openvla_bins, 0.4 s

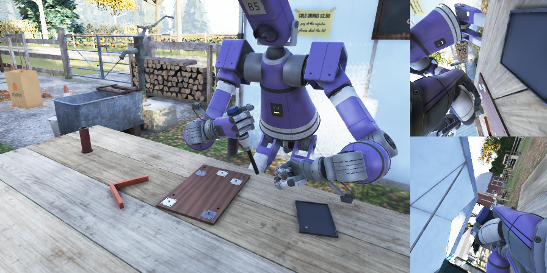R 146 -71 775, 91 -39 -12, 0 28 -96, 0, tips 35 64 102, 20 38 68, 6 36 68, -9 33 62. L 201 142 833, -87 43 23, -11 27 -96, 0, tips 18 -41 105, 19 -54 107, 6 -44 64, -10 -42 56. Base. Camera 498, 0 -94 -35

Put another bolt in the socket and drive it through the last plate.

142 131 129 128 128 128 0 128 128 128 128 128 128 128 128 128 128 128 128 115 125 132 129 142 138 0 128 128 128 128 128 128 128 128 128 128 128 128 128 128 128
